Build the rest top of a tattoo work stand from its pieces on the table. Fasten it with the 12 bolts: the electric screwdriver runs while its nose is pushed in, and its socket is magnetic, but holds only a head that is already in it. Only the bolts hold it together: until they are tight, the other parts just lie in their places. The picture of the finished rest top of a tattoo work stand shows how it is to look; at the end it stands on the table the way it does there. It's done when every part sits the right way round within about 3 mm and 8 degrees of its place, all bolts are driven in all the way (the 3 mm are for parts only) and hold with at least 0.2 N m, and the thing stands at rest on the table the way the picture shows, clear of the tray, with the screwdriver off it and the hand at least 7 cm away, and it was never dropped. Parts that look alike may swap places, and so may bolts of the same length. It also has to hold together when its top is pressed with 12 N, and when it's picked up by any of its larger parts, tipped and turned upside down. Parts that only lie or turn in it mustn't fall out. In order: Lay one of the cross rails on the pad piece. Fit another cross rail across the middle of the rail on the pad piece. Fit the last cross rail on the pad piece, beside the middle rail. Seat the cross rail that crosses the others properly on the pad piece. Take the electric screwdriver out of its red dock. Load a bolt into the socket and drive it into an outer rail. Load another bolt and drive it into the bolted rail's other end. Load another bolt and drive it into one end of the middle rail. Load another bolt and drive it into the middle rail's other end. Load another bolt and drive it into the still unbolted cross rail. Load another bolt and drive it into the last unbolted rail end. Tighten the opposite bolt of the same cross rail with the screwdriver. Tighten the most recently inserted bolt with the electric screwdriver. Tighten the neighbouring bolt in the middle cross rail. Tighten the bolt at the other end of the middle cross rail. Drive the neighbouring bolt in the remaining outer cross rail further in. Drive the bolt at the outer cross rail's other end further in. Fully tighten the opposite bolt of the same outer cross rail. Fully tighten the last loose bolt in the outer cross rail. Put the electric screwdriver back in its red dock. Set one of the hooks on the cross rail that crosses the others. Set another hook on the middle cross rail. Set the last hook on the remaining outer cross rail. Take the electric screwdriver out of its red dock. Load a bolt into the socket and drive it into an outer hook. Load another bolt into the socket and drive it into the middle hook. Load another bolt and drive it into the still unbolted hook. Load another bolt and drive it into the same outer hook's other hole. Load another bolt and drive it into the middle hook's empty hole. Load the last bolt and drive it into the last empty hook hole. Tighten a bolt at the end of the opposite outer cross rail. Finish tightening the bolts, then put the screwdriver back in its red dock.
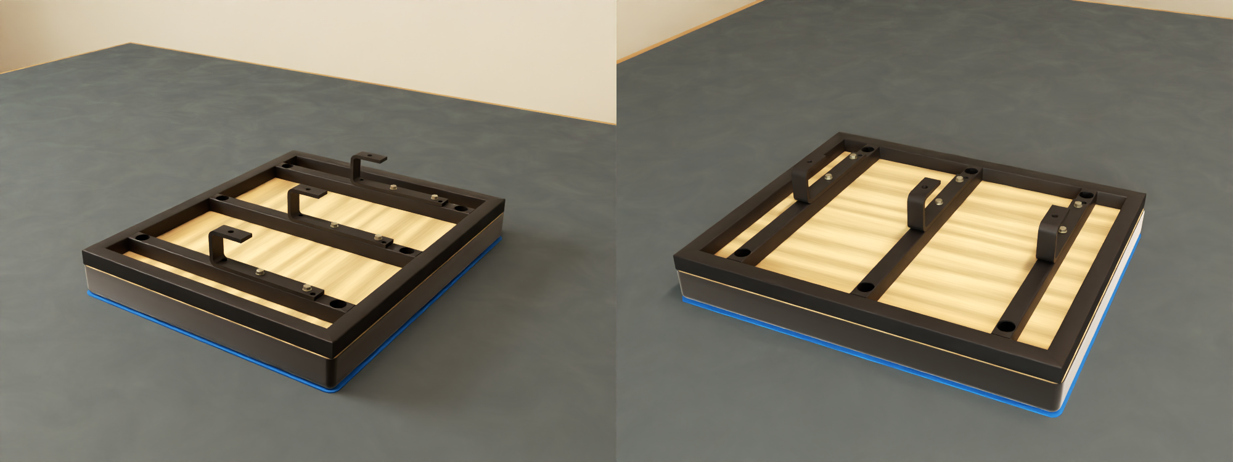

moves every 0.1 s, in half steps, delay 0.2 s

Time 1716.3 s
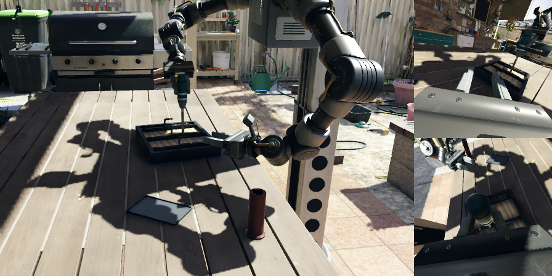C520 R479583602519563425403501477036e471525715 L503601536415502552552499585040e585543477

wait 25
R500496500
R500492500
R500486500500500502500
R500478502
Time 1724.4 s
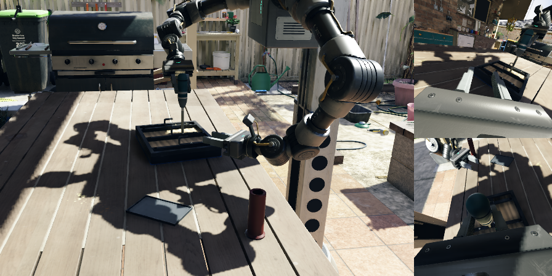C520 R480582602523563426404500470036e470523714 L503601536415502552552499585040e585543477

R502508502500502500500
R502492502
R500490500500502498500
hold
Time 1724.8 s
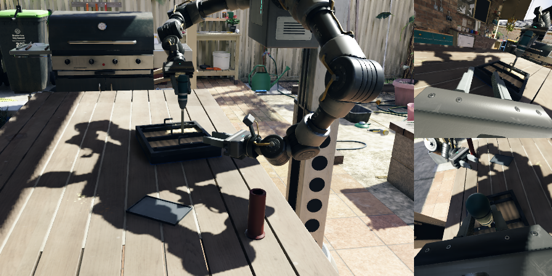C520 R480582602522564426404500471036e470524714 L503601536415502552552500585040e585543477

R500496500500502500500
hold
hold
hold
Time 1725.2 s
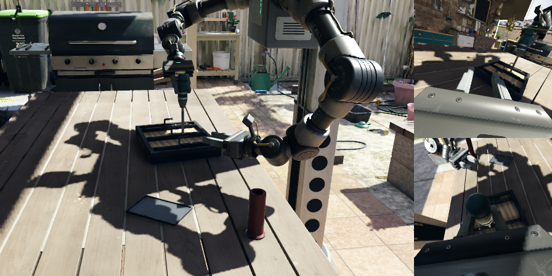C520 R480582602521564426404500472036e470524714 L502601536415502552552499585040e585543477

hold
R500502500
R500514500
R500518502500502500500
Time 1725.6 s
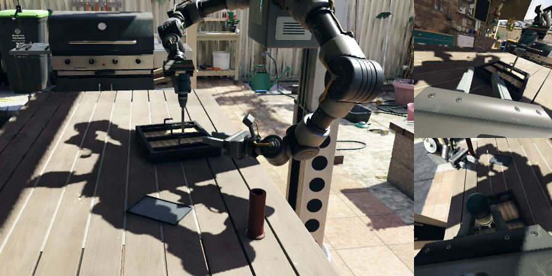C520 R480582602521564426404500472036e470524714 L503601536415502552552499585040e585543477

R500504502
R500490502500502500500
R500490500500502500500
R498498500500500500500
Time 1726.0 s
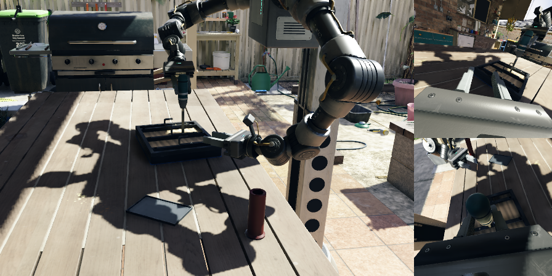C520 R480583602521563426404500473036e470525714 L503601536415502552552500585040e585543477

hold
R500500502
hold
hold
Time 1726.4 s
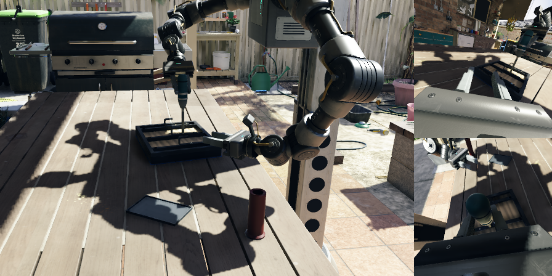C520 R480583602521563426404500473036e470525714 L503601536415502552552499585040e585543477

hold
R500496500500498500500
R500494502500496500500
R502492502498494500500
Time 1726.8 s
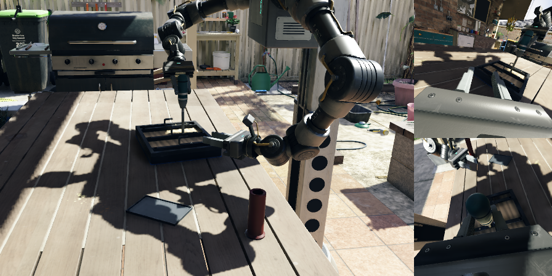C520 R480583602521563426404500473036e470524714 L503601536415502552552499585040e585543477

R502492502
hold
hold
hold
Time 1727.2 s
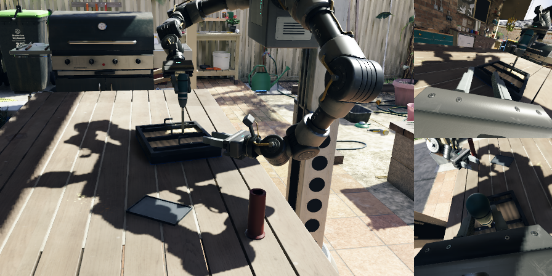C520 R480582602523563426405500470036e470524714 L503601536415502552552499585040e585543477

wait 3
R500504500
R500516500
R500518500500502500500
R500500500
R500498500500500500500
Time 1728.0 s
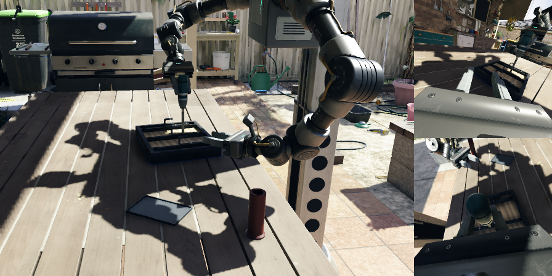C520 R480584602523563426405500470036e470525714 L503601536415502552552499585040e585543477

hold
hold
hold
hold
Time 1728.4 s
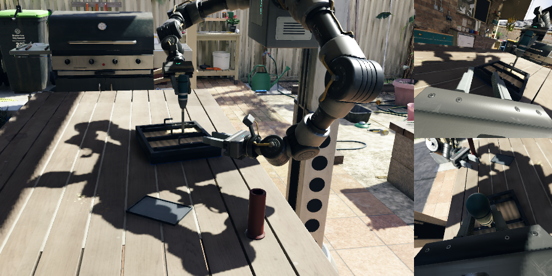C520 R480583602523563426405500470036e470524714 L503601536415502552552499585040e585543477

hold
R500500500
R500492500
R500484500
R500482500
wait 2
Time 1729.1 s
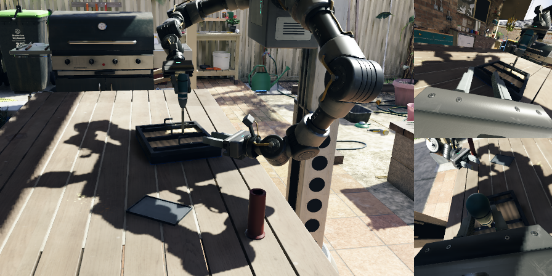C520 R480581602523563426405500470036e470523714 L502601536415502552552499585040e585543477

hold
hold
hold
hold
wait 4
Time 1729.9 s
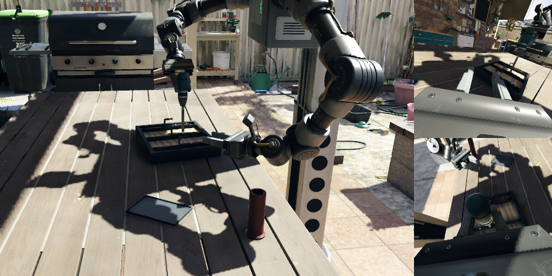C520 R480581602523563426405500470036e470523714 L503601536415502552552499585040e585543477

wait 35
R500498500500502500500
R500500500500506500500
R500500500500510500500
R500504500500508500500
R500506500
R500508500
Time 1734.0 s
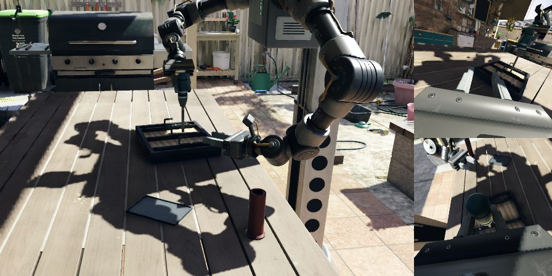C520 R480581602520564425403500474036e470524714 L503601536415502552552499585040e585543477

R500506500
hold
hold
hold
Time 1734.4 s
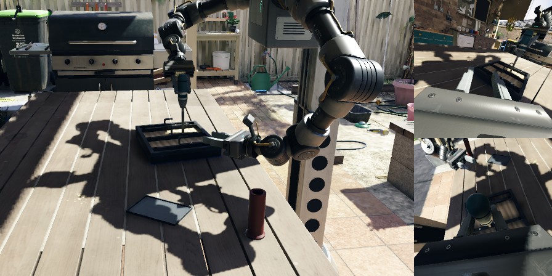C520 R480582602519564425403500475036e471525714 L503601536415502552552499585040e585543477

hold
hold
hold
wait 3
R500500500498498500500
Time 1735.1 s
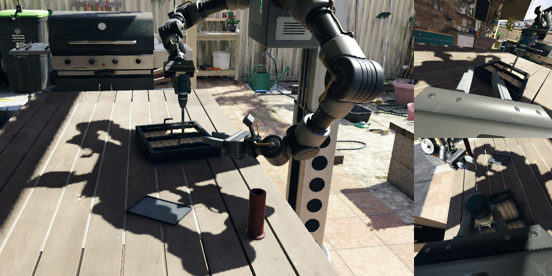C520 R480583602519564425403500475036e471525715 L503601536415502552552499585040e585543477

R500494500498492500500
R500492500500486500500
R500490500
hold
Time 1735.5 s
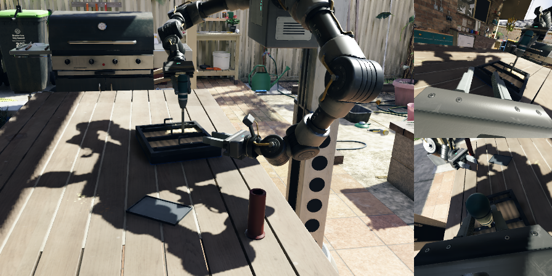C520 R480583602522563426404500472036e471525714 L503601536415502552552499585040e585543477

hold
hold
hold
R500502500
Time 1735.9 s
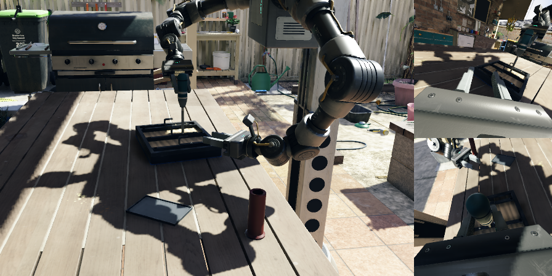C520 R480582602524564427405500469036e470523713 L503601536415502552552499585040e585543477

R500512500
R502516500
R500504502500502500500
R500490502
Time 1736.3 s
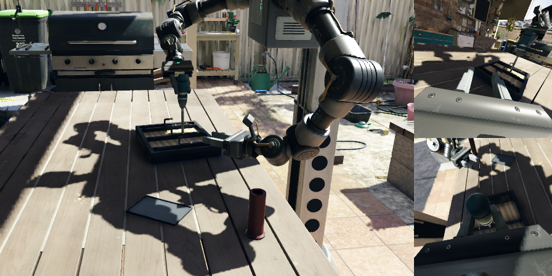C520 R480583602524563427405500469036e470524713 L503601536415502552552499585040e585543477

R500490500500502500500
hold
hold
hold
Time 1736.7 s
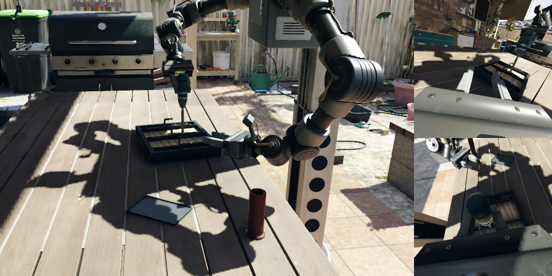C520 R480582602523564426405500470036e470524714 L502601536415502552552499585040e585543477

hold
R500498502
hold
R500500502500502500500
R500510500
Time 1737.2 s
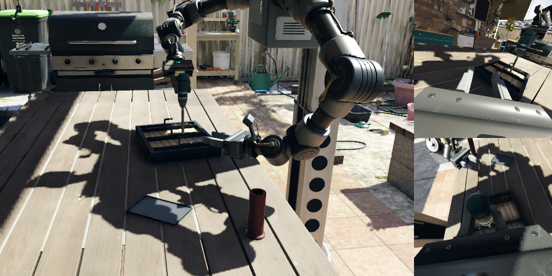C520 R480582602523564426405500470036e470524714 L503601536415502552552499585040e585543477

R500518500
R500506502500502500500
R500492502
R500490500500502500500
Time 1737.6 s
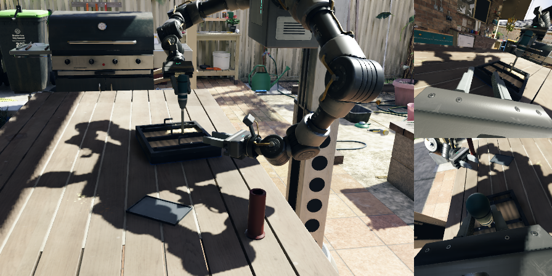C520 R480583602522563426404500471036e470525714 L503601536415502552552499585040e585543477

hold
hold
hold
hold
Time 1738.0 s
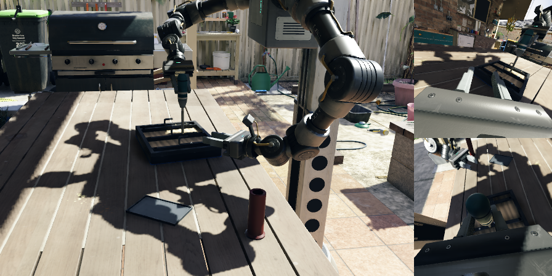C520 R480582602522564426404500472036e470524714 L502601536415502552552499585040e585543477

hold
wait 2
R500510502500502500500
R500520502
R500508502500502500500
